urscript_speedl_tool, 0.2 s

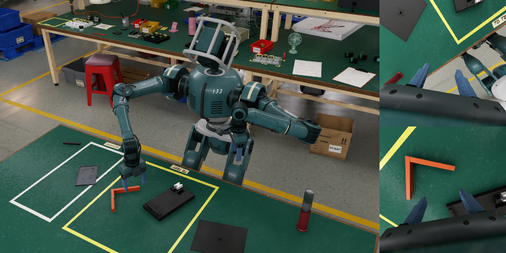R -256 1117 1290, 0 100 -1, 82 0 58, 77. L 191 956 1302, 0 100 0, -19 0 98, 60. Base. Camera 1202, 0 53 85, 100 1 0

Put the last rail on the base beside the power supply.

speedl(in_tool([0.222, -0.034, -0.016, 0.00, 0.02, 0.26]), a=5) # right
rq_move(0) # right
speedl(in_tool([0.000, 0.000, 0.000, 0.00, 0.00, 0.00]), a=5) # left
rq_move(115) # left
set_base([0.000, 0.000, 0.00])
